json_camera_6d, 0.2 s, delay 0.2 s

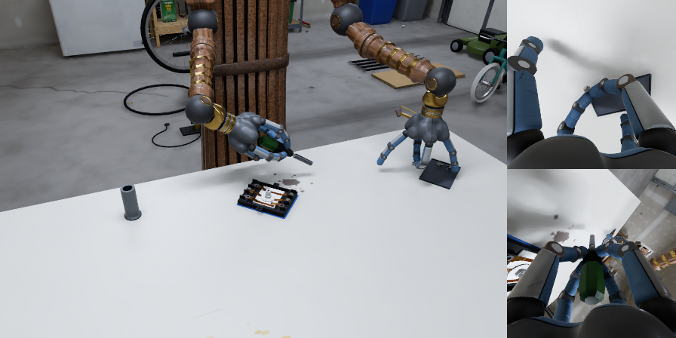R 85 -61 1236, 83 37 41, 55 -61 -57, 26, tips 0 -23 178, 25 -1 178, 1 23 178, -21 0 178. L 532 -14 1301, -1 83 55, 16 -55 82, 0, tips 0 9 163, 116 0 177, 0 -9 163, -116 0 177. Base. Camera 745, 1 -83 -56
{"right": {"position": [0.085, -0.061, 1.236], "rotation": [-0.034, -0.703, 0.710, 0.551, -0.606, -0.574], "gripper": 0.026, "thumb": [0.000, -0.023, 0.178], "index": [0.025, -0.001, 0.178], "middle": [0.001, 0.023, 0.178], "ring": [-0.021, 0.000, 0.178]}, "left": {"position": [0.532, -0.014, 1.301], "rotation": [-0.987, -0.095, 0.130, 0.161, -0.546, 0.822], "gripper": 0.000, "thumb": [0.000, 0.009, 0.163], "index": [0.116, 0.000, 0.177], "middle": [0.000, -0.009, 0.163], "ring": [-0.116, 0.000, 0.177]}, "base": [0.000, 0.000, 0.000]}

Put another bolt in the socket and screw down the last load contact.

{"right": {"position": [0.084, -0.061, 1.236], "rotation": [-0.034, -0.704, 0.710, 0.551, -0.605, -0.574], "gripper": 0.011, "thumb": [0.000, 0.004, 0.160], "index": [-0.013, -0.001, 0.152], "middle": [0.001, -0.012, 0.155], "ring": [0.015, -0.002, 0.153]}, "left": {"position": [0.441, -0.027, 1.324], "rotation": [-0.997, 0.040, -0.066, -0.077, -0.560, 0.825], "gripper": 0.000, "thumb": [0.000, 0.003, 0.159], "index": [0.116, 0.000, 0.177], "middle": [0.000, 0.000, 0.157], "ring": [-0.115, 0.000, 0.177]}, "base": [0.000, 0.000, 0.000]}
